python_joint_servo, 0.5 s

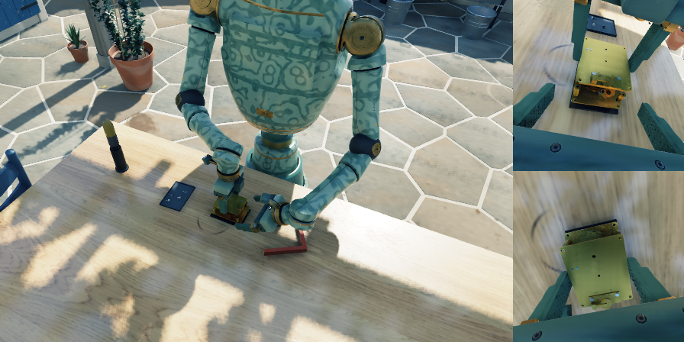R joints 35 3 -56 83 68 -121 6, 400 -5 65, 1 0 -100, -100 -1 -1, 73. L joints 23 21 -34 72 111 -84 -62, 407 66 52, -10 -83 -55, -99 8 6, 110. Torso joints 400. Base. Camera 1054 351 983, -64 -26 -72, -41 91 3
right.servo_j([0.619, 0.055, -0.979, 1.441, 1.191, -2.105, 0.106])
right.gripper.move(0.073)
left.servo_j([0.409, 0.361, -0.598, 1.261, 1.930, -1.461, -1.087])
left.gripper.move(0.110)
torso.move(0.400)
base.move(0.000, 0.000, 0.000)

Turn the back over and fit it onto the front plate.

right.servo_j([0.622, 0.055, -0.973, 1.455, 1.210, -2.132, 0.124])
right.gripper.move(0.063)
left.servo_j([0.410, 0.366, -0.599, 1.270, 1.933, -1.463, -1.079])
